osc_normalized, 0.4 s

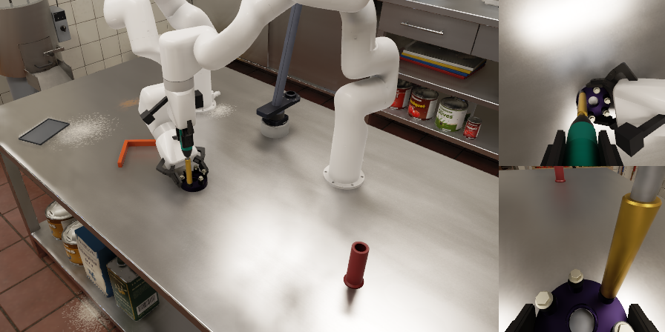R 395 9 23, 13 85 -51, 99 -15 0, 84. L 429 37 194, -1 0 -100, -34 -94 1, 32. Camera 1080 886 861, -59 -55 -59, -68 73 0

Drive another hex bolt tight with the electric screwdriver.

[0.000, 0.000, 0.000, 0.000, 0.000, 0.000, -0.79, 0.002, -0.002, 0.100, 0.000, 0.000, 0.000, 1.00]
